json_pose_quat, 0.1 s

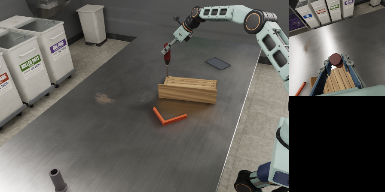R 722 -413 219, 63 2 -77, 1 -100 -2, 36. Base. Camera 194 787 859, 41 -69 -59, -88 -46 -6
{"arm": {"position": [0.722, -0.413, 0.219], "rotation": [0.009, -0.942, 0.000, -0.336], "gripper": 0.036}, "base": [0.000, 0.000, 0.000]}

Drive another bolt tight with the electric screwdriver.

{"arm": {"position": [0.720, -0.417, 0.217], "rotation": [0.009, -0.941, 0.000, -0.337], "gripper": 0.000}}
